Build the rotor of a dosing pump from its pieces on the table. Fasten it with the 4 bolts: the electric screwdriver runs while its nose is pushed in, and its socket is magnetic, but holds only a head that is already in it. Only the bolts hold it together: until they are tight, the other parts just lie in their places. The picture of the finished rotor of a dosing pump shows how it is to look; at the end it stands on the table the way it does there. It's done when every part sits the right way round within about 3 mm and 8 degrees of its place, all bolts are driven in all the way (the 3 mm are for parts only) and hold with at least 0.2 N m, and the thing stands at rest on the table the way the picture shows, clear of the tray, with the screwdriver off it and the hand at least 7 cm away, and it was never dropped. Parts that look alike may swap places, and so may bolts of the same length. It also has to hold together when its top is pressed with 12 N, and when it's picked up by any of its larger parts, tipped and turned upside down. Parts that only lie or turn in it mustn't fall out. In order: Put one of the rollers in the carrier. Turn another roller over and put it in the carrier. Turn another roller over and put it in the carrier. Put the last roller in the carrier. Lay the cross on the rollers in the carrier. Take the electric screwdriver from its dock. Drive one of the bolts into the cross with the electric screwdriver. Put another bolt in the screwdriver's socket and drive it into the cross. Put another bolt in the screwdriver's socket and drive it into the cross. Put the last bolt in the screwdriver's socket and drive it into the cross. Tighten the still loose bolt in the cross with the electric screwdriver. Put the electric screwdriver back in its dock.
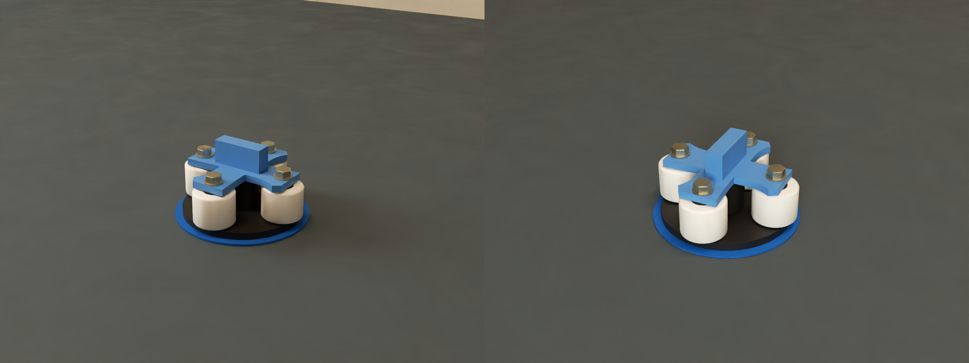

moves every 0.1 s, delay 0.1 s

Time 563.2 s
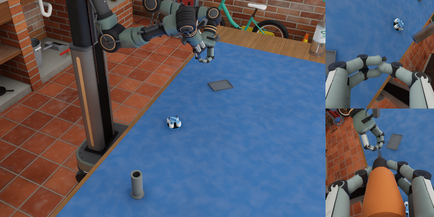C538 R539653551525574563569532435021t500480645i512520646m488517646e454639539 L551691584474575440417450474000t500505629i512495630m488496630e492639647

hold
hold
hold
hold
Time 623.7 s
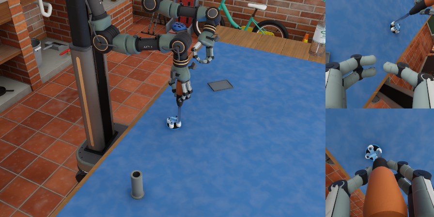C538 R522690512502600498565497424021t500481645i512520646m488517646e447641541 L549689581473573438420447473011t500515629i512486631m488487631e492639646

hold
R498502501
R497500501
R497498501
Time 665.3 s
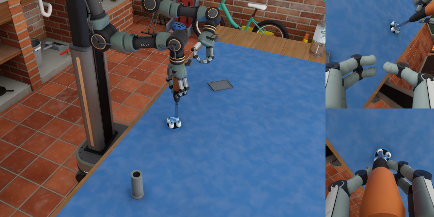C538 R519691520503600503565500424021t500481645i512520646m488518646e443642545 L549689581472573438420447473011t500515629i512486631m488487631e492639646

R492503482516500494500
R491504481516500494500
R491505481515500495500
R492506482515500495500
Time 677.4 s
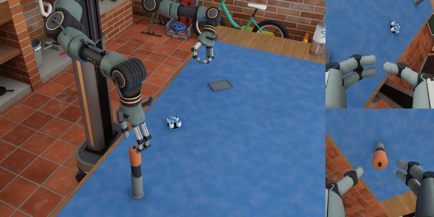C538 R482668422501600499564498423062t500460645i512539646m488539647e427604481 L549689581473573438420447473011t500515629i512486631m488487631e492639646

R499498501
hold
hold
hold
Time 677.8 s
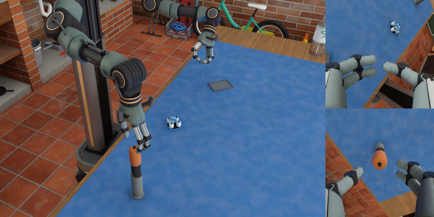C538 R482668422501600499564498423062t500460645i512539646m488539647e427604481 L549689581473573438420447473011t500515629i512486631m488487631e492639646

hold
hold
hold
hold
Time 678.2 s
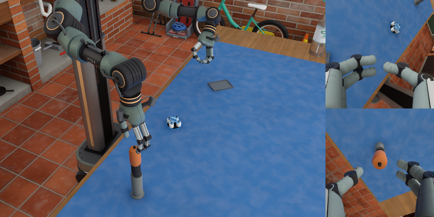C538 R482668422501600499564498423062t500460645i512539646m488539647e427604481 L549689581473573438420447473011t500515629i512486631m488487631e492639646

done
